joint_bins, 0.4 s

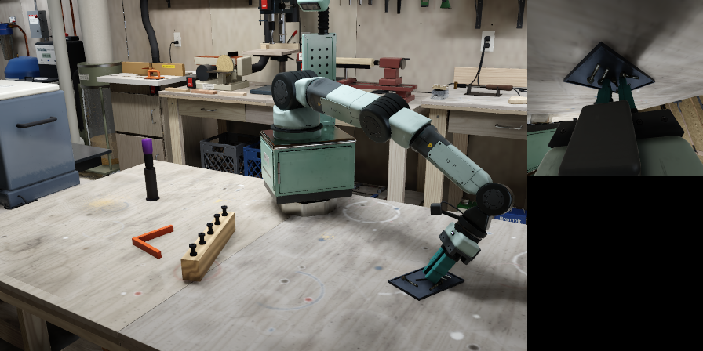R joints -20 89 21 36 -47 86 -33, 556 138 22, -15 -54 -83, 96 -27 0, 16. Camera 1541 -449 627, -93 19 -31, 21 98 -3

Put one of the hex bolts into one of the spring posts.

128 128 128 128 128 128 127 1
